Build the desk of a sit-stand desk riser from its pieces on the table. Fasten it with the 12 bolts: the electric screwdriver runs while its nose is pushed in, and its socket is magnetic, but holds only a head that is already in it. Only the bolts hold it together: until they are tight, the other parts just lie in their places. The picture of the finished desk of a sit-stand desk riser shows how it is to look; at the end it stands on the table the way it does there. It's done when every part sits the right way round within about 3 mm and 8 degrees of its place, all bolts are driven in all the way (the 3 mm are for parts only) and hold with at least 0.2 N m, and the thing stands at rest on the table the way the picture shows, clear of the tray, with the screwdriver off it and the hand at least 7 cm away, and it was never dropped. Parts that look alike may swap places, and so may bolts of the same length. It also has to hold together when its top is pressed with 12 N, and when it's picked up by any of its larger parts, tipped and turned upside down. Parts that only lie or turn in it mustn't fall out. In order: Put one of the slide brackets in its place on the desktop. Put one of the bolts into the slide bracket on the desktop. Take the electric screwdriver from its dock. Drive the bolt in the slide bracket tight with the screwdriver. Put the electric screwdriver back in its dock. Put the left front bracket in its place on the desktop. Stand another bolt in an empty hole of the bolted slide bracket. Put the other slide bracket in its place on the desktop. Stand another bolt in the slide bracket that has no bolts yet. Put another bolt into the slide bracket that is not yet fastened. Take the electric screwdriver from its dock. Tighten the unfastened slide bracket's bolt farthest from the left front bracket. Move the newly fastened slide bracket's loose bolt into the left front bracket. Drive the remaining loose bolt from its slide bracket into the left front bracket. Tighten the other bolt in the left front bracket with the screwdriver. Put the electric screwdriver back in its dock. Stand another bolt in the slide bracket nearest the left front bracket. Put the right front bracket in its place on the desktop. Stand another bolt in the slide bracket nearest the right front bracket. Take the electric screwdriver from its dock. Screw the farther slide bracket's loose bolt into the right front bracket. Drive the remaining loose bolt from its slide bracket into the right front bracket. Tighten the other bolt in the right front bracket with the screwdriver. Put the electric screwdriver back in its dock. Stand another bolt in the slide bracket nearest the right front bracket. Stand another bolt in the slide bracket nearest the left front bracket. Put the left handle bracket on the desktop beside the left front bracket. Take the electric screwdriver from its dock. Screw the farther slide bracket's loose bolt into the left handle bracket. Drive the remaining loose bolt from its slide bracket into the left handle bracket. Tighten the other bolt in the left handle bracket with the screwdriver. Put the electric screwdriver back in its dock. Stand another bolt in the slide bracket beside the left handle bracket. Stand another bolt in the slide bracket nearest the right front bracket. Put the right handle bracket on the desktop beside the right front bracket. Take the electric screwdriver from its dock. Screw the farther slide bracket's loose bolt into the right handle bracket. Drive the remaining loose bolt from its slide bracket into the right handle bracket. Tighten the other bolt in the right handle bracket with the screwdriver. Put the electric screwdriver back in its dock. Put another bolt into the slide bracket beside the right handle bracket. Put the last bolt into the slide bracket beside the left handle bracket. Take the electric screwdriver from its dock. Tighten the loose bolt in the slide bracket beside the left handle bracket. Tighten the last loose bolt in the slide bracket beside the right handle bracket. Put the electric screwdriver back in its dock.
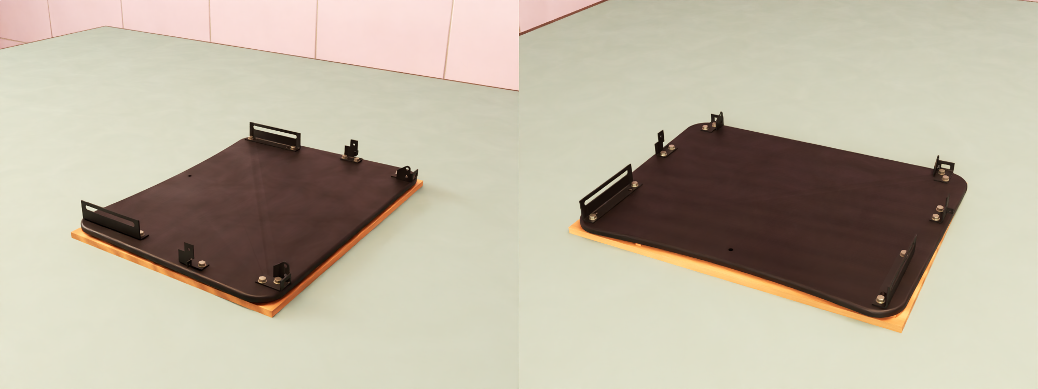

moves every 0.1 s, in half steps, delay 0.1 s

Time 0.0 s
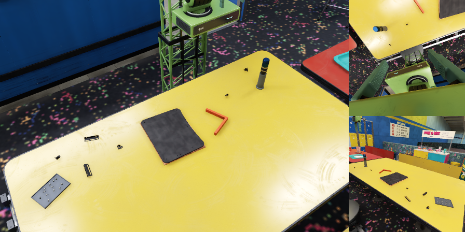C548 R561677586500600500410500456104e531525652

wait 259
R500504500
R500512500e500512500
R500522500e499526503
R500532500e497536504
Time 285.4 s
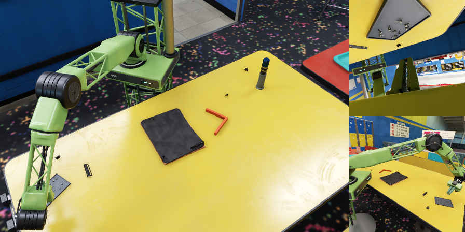C548 R350784414472546585405500469005e391685450

B458533500
B454536500
B451539499
B448541499
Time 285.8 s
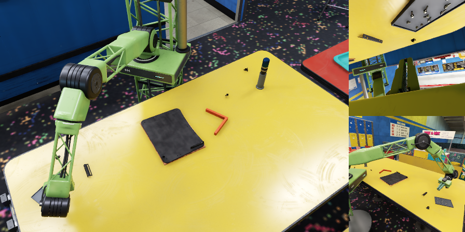C548 R369784427472546585405500469005e410685462

B445542499
B444544499
B444545499
B444544499
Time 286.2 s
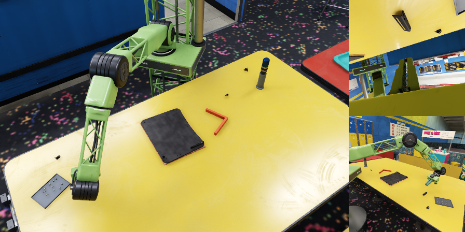C548 R394783443473546585405500469005e434685478

B444543499
B446542499
B448541499
B450539499
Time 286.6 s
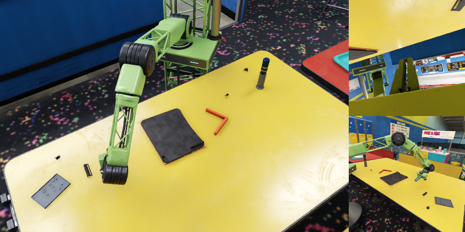C548 R419783460473546585405500469005e460685495

B453536499
B457533500
B462530500
B467526500
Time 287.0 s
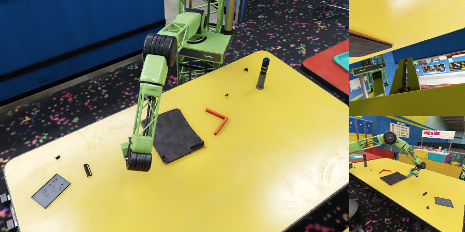C548 R441783474473546585405500470005e482685509

B472521499
B477517499
B483513500
B489508500
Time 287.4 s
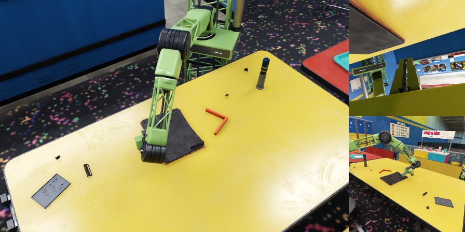C548 R454783482473546585405500470005e495685517

hold
hold
hold
hold
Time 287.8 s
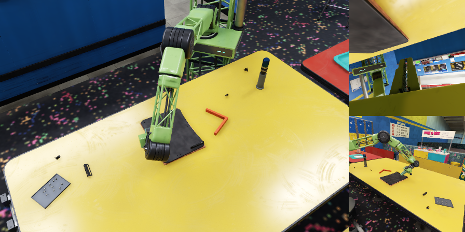C548 R457784484473546585405500470005e498685519

hold
hold
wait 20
R506498499496498495500
R515498495489498492500
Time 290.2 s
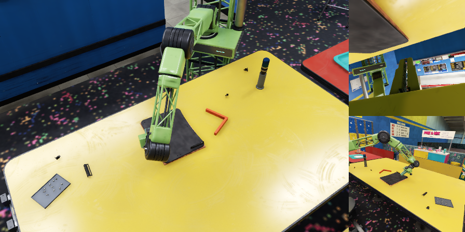C548 R457783484473546585405500470005e498685519

R526496494482496486500
R534498493475494481500
R540496490472494478500
R543498488469496477500
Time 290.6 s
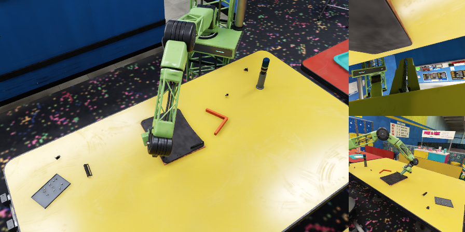C548 R462783483476558578406506466005e500676522

R544502486469496477500
R547500486467496478500
R549504486467496478500
R549504486467498478500
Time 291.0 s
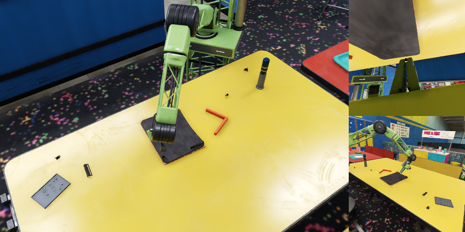C548 R471783480484577562409512461005e503662528

R550504485466498481500
R550506485465498481500
R553510486465498481500
R555514485465500483500
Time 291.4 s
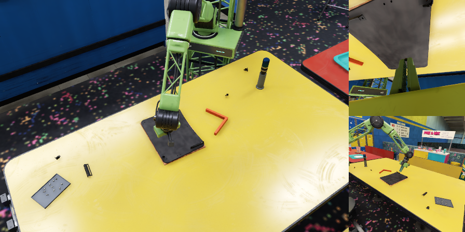C548 R482785477495591540412515455005e506650535

R558518483464502486500
R561518484463502487500
R565522482462502489500
R565526482463502493500
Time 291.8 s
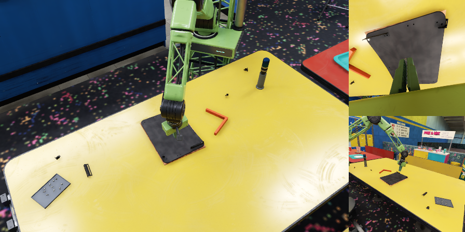C548 R494788474505599515413512452005e509641540

R560528482468502498500
R550528485473502500500
R535528490482502500500
R518526496491502500500
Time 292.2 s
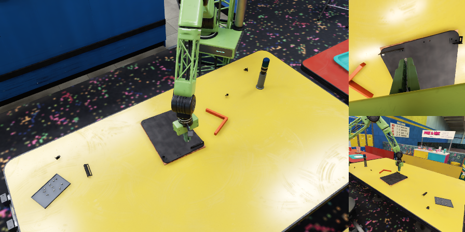C548 R507794470507599491412502452005e515638542

R508516498
hold
hold
hold
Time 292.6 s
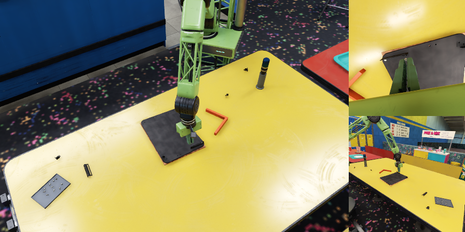C548 R510798469507599487412500452005e517639540

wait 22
R500504500
R500508500
R500510500
R498510501
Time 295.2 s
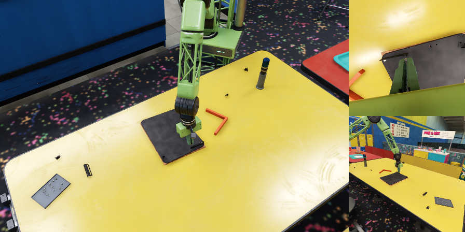C548 R510799469507599487412500452005e516640540

R498512501
R500512500
R502512499
R500510500
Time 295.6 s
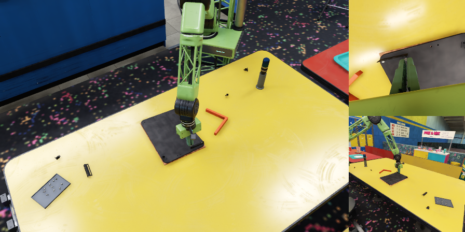C548 R510801470507599487412500452005e516641539

R500510500
R500510500
R502508499
hold
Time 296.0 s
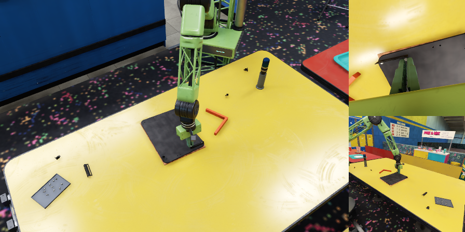C548 R510804470507599487412500452005e516643538

R500502500
hold
hold
hold
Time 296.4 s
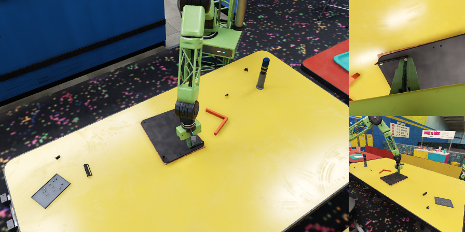C548 R510804469507599487412500452005e516643537

hold
hold
R497502499
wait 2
R502502499
hold
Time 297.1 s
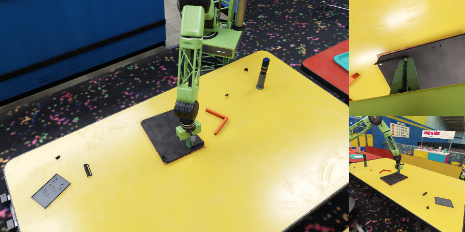C548 R509804469507599487412500452005e516643537

R503502501
R501502502
hold
R498502501
hold
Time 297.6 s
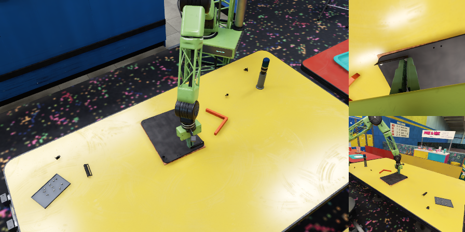C548 R510804469507599487412500452005e516644537

R498502501500500500500
R500504500
hold
R500504500
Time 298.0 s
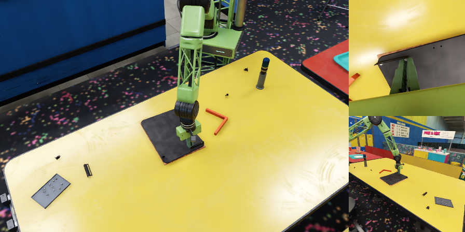C548 R510804469508599487412500452005e516644537

hold
R500502500
hold
hold
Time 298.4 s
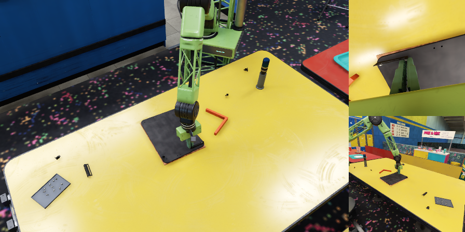C548 R510805469507599487412500452005e516644537

hold
R500502500
hold
R499502498
R500502500
R500504500
hold
R501504502
hold
R498506501
hold
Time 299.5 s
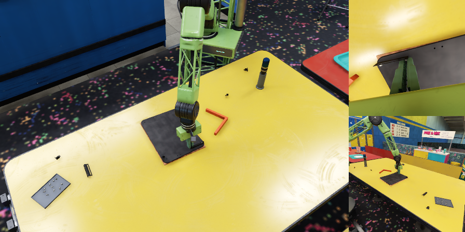C548 R510805469507599486412500452005e516644537

R500502500500500500500
R503502501
R501502502
hold
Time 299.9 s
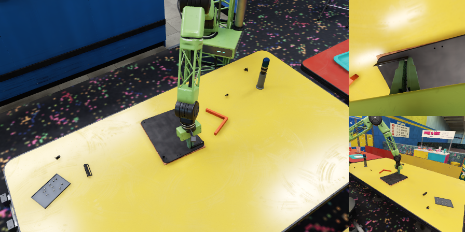C548 R510805469507599486412500452005e516644537

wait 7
R499500503
hold
hold
hold
hold
R498500501500500500514
R498500501500500500504
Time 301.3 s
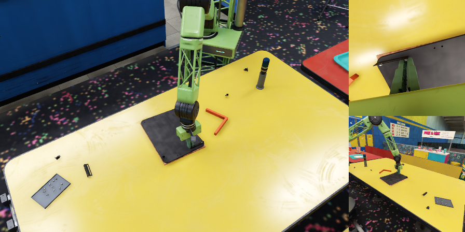C548 R510805469507599486412500452005e516644537

R500500500
hold
hold
hold
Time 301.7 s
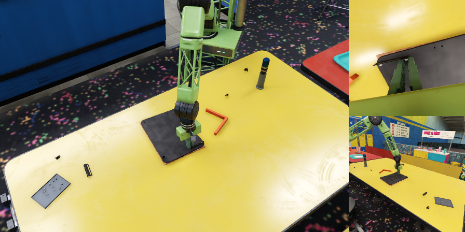C548 R510805470507599486412500452010e516644537

hold
hold
hold
hold
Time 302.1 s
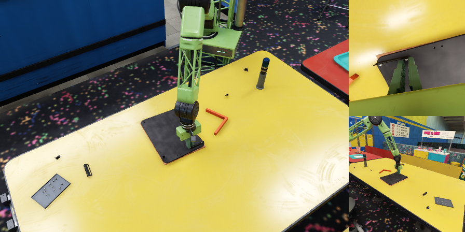C548 R510805470507599486412500452010e516644537

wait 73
R500492500
R499478498
R499460498
R499446498
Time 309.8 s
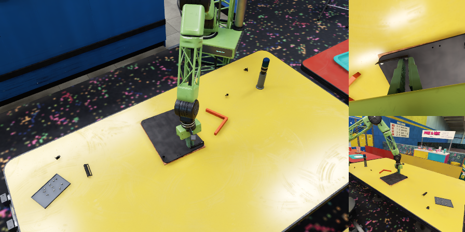C548 R510802469507599486412500452010e516643538

R500436500
R500432500
R500438500
R501454502
